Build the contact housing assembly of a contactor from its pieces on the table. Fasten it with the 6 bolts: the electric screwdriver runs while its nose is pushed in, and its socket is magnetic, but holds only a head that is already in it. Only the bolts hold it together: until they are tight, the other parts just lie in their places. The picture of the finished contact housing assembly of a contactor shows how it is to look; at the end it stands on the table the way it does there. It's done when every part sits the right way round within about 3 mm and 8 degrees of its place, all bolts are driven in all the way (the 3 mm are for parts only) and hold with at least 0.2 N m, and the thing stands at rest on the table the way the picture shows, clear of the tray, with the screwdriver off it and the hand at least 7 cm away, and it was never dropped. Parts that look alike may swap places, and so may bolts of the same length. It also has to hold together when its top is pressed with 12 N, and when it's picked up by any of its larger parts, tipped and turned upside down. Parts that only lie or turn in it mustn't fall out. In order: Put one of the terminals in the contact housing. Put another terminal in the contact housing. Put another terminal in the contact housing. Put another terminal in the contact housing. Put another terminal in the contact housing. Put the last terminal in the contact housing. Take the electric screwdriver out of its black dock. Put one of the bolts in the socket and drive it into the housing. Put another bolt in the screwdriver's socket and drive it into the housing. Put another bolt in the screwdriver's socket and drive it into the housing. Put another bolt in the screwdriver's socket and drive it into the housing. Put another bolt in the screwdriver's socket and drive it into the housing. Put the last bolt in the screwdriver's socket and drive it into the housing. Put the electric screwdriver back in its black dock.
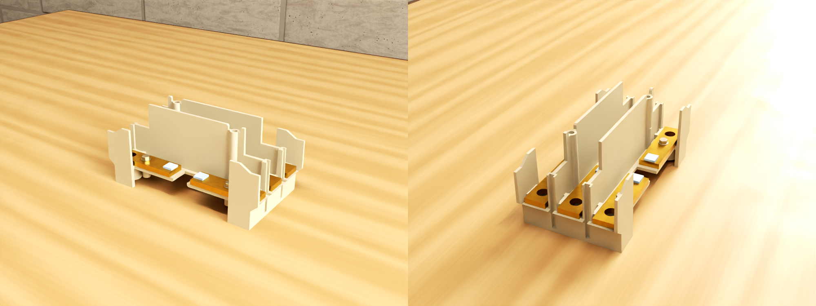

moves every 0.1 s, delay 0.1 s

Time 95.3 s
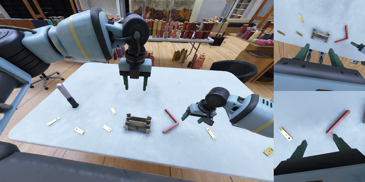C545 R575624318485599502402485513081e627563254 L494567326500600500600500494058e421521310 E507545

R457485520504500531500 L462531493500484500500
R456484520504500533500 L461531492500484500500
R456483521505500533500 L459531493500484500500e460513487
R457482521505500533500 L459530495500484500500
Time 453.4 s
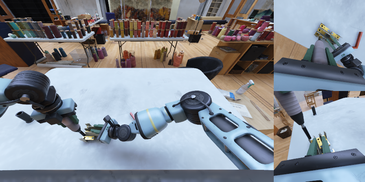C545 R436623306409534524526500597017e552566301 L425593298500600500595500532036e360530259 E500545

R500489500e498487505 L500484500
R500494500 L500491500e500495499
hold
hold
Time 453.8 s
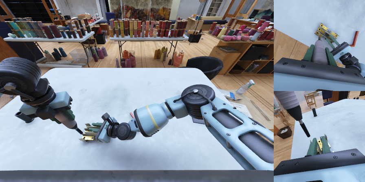C545 R436618306409535524526500597017e552560303 L426584298499600500595501532036e360527258 E500545

hold
hold
hold
hold
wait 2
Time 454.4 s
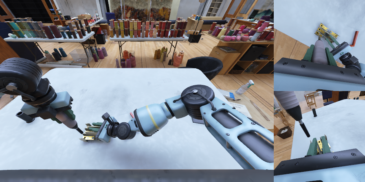C545 R436618306409534524526500597017e552561303 L426584298500600500595500532036e360528259 E500545

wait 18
B500502500
B500508500
B500516500
B500523499
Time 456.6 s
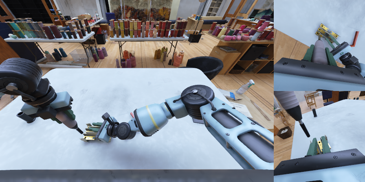C545 R436618306409534524526500597017e551561303 L426584298499600500595501532036e359527259 E500545

B500527499
B500527499
B500522500
B500513500
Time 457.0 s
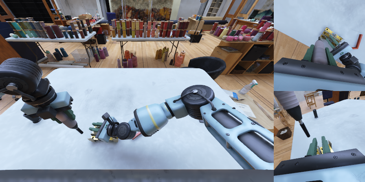C545 R436618306409535524526500597017e553561303 L426584298500600500595500532036e362528259 E500545

hold
hold
hold
hold
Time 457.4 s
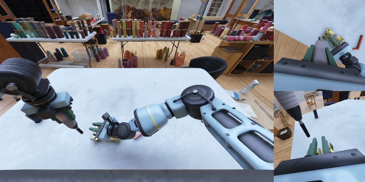C545 R436618306409534524526500597017e552561303 L426584298500600500595500532036e360528259 E500545

hold
hold
hold
hold
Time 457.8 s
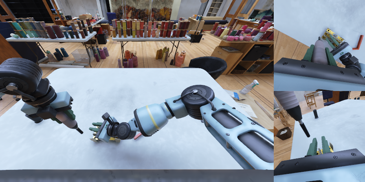C545 R436618306409534524526500597017e552561303 L426584298500600500595500532036e360528259 E500545

hold
hold
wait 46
R503500501500500500503 L502498501
R509500503499500498500 L507497504
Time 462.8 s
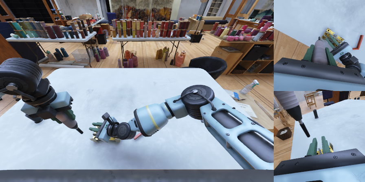C545 R436618306409534524526500597017e552561303 L426584298499600500595500532036e360528259 E500545

R520501505498501496493 L514495510
R533501508497501495500 L524493518
R544502510496501493500 L532492525
R551503512495501492500 L537489528
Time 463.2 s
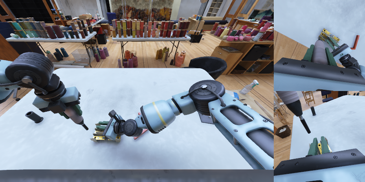C545 R447619309412541524527502596013e558556304 L434582304499600500595501532036e365525266 E500545

R553503512495501491500e532466501 L539489529e535485536
R553503512495501491500e527461500 L540490530
R552502512495501491500e523461497 L540490529
R551504513494502491500 L539491528
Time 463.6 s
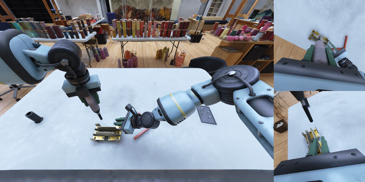C545 R470620314418553522530506595013e572542305 L450578317499600500595501532036e379519282 E500545

R550502514495502491500e523470493 L536491527
R553506512495502490500 L533494524
R553505512495502490500e524477490 L527493520
R553505513495502491500 L519494514
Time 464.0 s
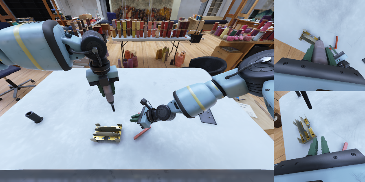C545 R489622319426564520533508594013e583530302 L464576327499600500595501532036e395517293 E500545

R545505511496501492500 L511497507
R528504506497501495500 L504498502
R515501504498501497500
R511501503499500497500
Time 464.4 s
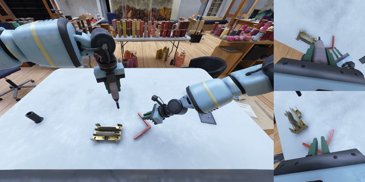C545 R508624323434573518536510593013e592526298 L470575331499600500595501532036e401517296 E500545

R511501503
R512502502499501498500 L500499500
R512502502499501498500
R510500502499500498500
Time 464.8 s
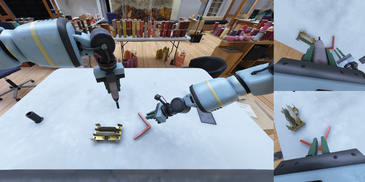C545 R513624324437576517537510592013e594524296 L470575331500600500595500532036e401517296 E500545

R511501502499500498500
R520503505498501496500e512501494
R535506509497502493500
R552508513496503490500e535511483
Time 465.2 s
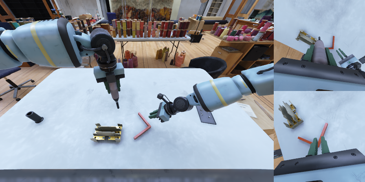C545 R518625326439577516537511592013e597524295 L470575331500600500595500532036e402517296 E500545

R558509513496503490500 Le500500500
R556506512496503491500
R553500513497502491500e527509479
R553507510495502491500e526518480
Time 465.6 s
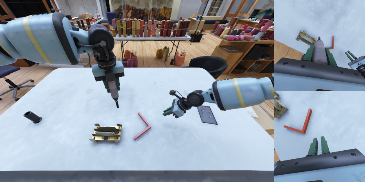C545 R541626330451586514543510590013e611526286 L470572330500600500595500532036e401514294 E500545

R553507513496503491500e522520482
R553510511496503490500e518522484
R553504514497503490500e515519485 Le500501500
R554505513497503490500
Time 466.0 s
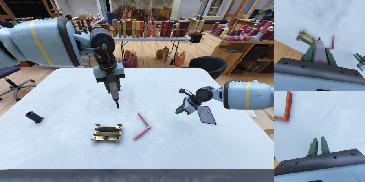C545 R567631337465593509548509587013e621537279 L470575331500600500595500532036e402516295 E500545

R554507512496503490500
R553503514497503491500e504510496
R555504513497503491500
R556505513497503490500
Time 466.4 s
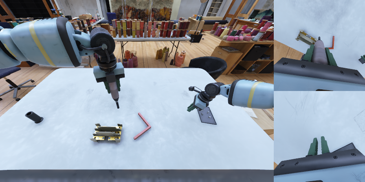C545 R588632342477597506553507585013e624541275 L470575331500600500595500532036e402516295 E500545

R553504514498503490500
R551508512497503490500
R549510511498502491500
R542512509499502493500
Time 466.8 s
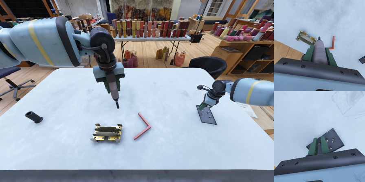C545 R614635347493600501558503582013e622545277 L470574331500600500595500532036e402516295 E500545

R532515507499502495500
R521515506499501496500
R512512505500500498500
R505507503
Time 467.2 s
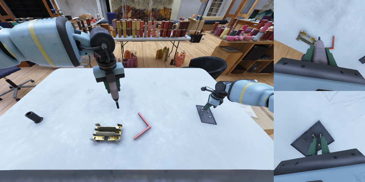C545 R626642350499600500559501580013e618551281 L470574331499600500595500532036e402516295 E500545

R502503501
hold
hold
hold
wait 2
